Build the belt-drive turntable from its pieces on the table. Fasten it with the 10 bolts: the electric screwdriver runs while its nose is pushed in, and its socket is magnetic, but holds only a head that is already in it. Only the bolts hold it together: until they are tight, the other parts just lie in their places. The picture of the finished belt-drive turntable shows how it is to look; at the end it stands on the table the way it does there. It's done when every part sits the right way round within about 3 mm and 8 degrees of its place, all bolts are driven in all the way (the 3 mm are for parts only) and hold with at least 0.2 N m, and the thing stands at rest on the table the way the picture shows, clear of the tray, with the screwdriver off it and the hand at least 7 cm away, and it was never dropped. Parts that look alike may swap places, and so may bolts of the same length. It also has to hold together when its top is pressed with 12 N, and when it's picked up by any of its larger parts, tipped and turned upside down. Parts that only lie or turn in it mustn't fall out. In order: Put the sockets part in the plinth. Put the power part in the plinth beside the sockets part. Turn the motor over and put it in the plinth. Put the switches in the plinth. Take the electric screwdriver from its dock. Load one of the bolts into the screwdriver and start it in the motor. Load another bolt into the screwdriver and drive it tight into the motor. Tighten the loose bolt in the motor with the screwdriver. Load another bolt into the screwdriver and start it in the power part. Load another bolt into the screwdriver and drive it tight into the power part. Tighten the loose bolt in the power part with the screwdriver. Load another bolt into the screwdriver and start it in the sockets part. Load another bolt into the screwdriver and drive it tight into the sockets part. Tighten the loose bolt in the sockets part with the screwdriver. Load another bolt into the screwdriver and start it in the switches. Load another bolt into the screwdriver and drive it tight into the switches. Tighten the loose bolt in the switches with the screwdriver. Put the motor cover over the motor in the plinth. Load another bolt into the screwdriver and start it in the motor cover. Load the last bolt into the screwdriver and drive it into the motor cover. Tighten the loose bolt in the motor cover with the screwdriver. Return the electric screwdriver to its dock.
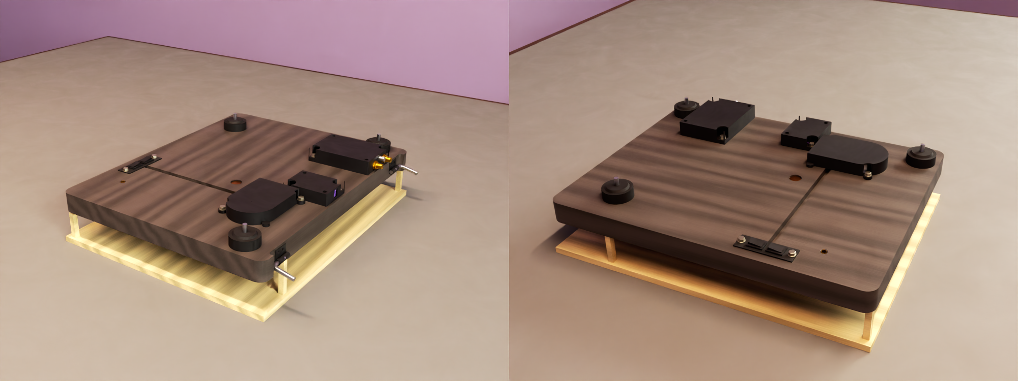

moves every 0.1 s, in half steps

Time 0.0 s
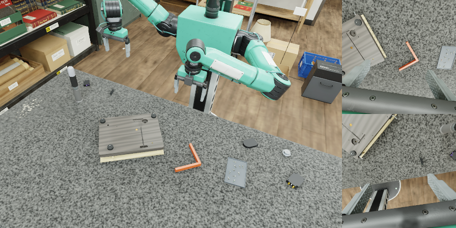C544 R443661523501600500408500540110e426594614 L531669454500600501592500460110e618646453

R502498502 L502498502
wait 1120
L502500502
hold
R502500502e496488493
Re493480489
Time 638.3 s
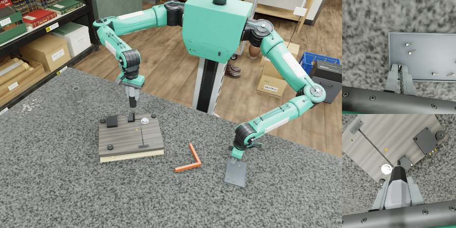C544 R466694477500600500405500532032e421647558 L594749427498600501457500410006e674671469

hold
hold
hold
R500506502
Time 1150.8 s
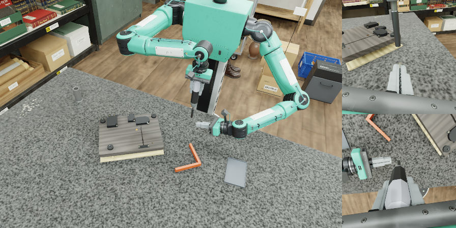C544 R541678473500600500405500532032e459639514 L548726468413529539546525585001e677697491

L480492531546488496500
L479492525532492497500
L478494519518496498500
L480494513508498498500
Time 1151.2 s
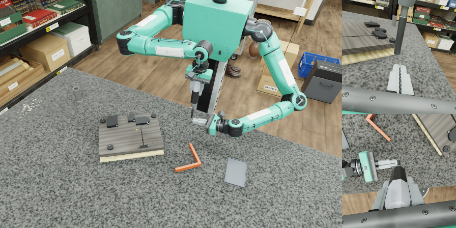C544 R541678473500600500405500532032e459639514 L543725473411521540540500591001e675700493

L486494509
L489496507
hold
L497498503
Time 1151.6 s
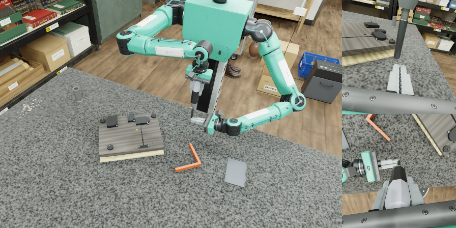C544 R541678473500600500405500532032e459639514 L541725474411521539540500592001e674700492

hold
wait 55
L498494498
L496490491
L494488491
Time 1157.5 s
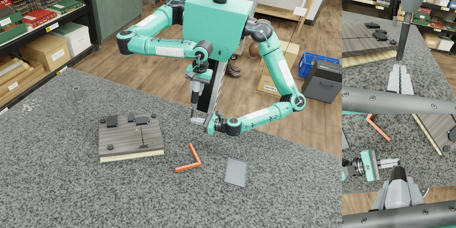C544 R541678473500600500405500532032e459639514 L540724473411522539540500592001e673700491

L495490495
L498490498
L500488500
L498488502
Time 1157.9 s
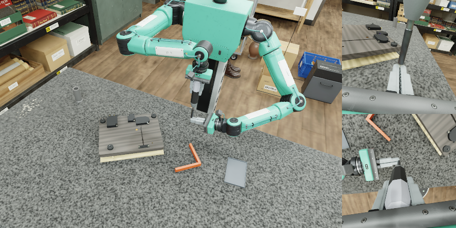C544 R541678473500600500405500532032e459639514 L540722472411522539540500592001e673699490

L497488503
L497486503
L495484503e498494490
R501500504 L495484503
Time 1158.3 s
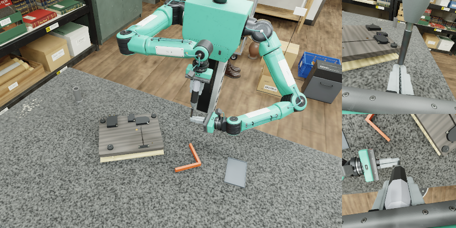C544 R541677473499600500405499532032e460639514 L540720472411522539540500592001e673698489

L497488503
L499496504
L501504504
L500504502
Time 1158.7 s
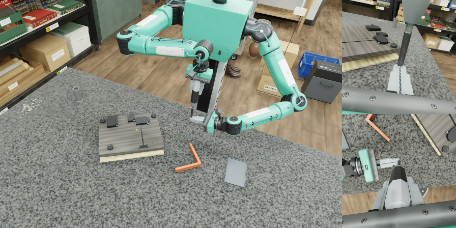C544 R541678473499600500405499532032e460639514 L540721472411522539540500592001e673698489

L500502502
hold
hold
hold
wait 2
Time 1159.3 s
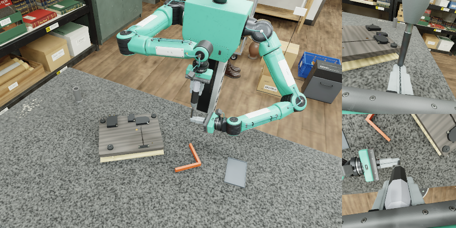C544 R541678473499600500405500532032e460639514 L540721472411522539540500592001e673699489

hold
hold
hold
hold
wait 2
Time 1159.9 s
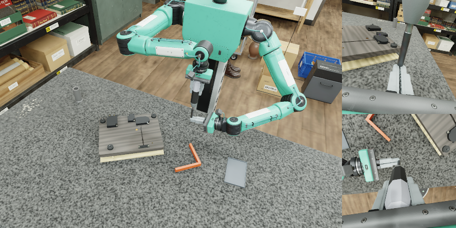C544 R541678473499600500405500532032e460639514 L540721472411522539540500592001e673699489

hold
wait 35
L498500502500500500514
L498500502500500500508
hold
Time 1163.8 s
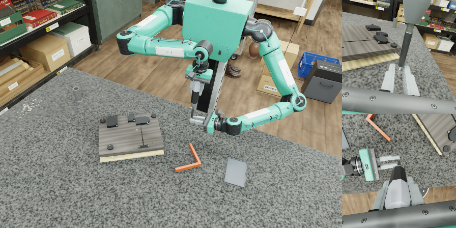C544 R541678473500600500405500532032e460639514 L540721472411522539540500592009e673699489

hold
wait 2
L502496502
L516496496
L536492486
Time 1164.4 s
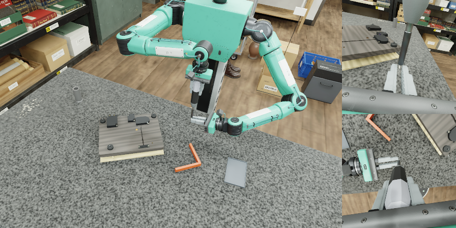C544 R541678473500600500405500532032e459639514 L541721472411522539540500592009e674698490

L560480474
R497496503 L577464468
R481498506 L583452467
R461500511 L579448470
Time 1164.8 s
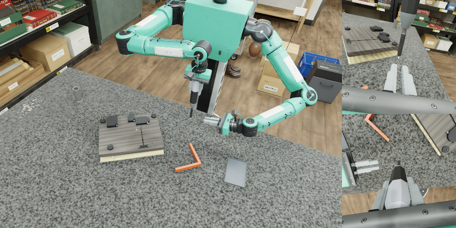C544 R539679473500600500405500532032e458640515 L558713464411522539540500592009e684691492

R431502514 L560456476
R407504515e431502550 L542470484
R391506518 L519484494e510484498
R388506521
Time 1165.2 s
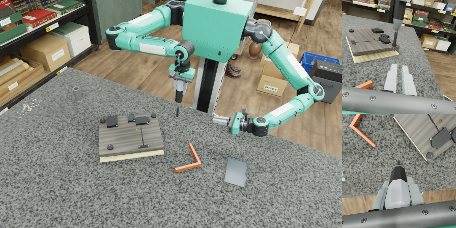C544 R519680476500600500405500532032e445640525 L566708461411522539540500592009e691685492

R387506517
R387512515
R387508515
R385508518
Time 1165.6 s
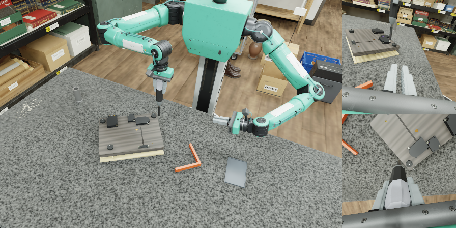C544 R498683478500600500405500532032e431642541 L566708461411521539540500592009e691685492

R386508520
R388508521
R400504519
R415502515e473494553
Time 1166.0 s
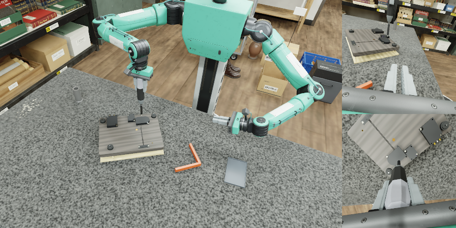C544 R475685482500600500405501532032e421643557 L565708461411522539540500592009e691685492

R443508511
R468516505
R490516502
R498516502
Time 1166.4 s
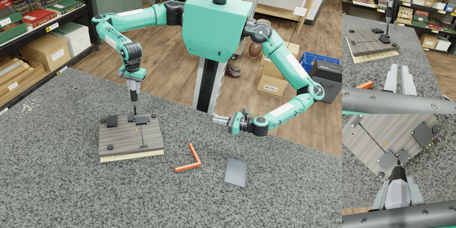C544 R467689483500600500405500532032e419643562 L566708461411522539540500592009e691685492

R503510503
R501504504
R500500502
hold
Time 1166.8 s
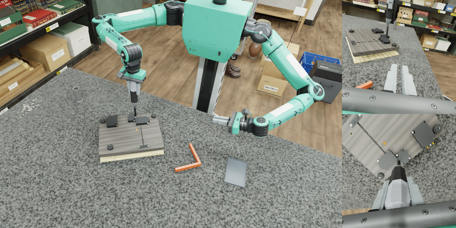C544 R467691483500600500405500532032e419644562 L565708461411522539540500592009e691685492

hold
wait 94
R503498503
R504498501
R502500502
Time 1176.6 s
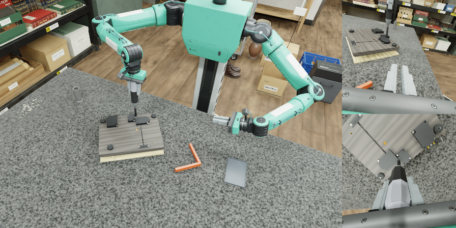C544 R467691483500600500405500532032e419645562 L565708461411522539540500592009e691685492

R502500502
R500500502
hold
hold
R502496502
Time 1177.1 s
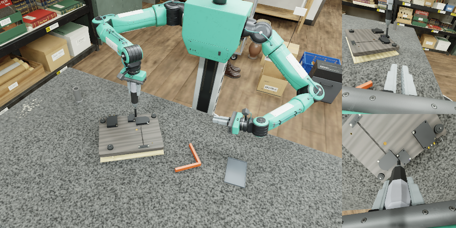C544 R467692483500600500405500532032e419645562 L565708461411522539540500592009e691685492

R503496503
R503496505
R499496506
hold
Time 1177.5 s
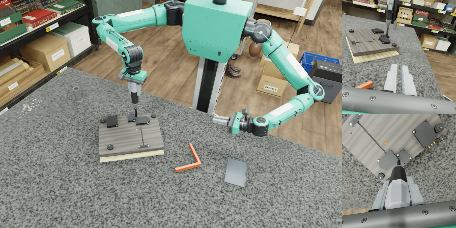C544 R468692483500600500405500532032e419645562 L566708461411522539540500592009e691685492

R500498502
hold
R502498500
hold
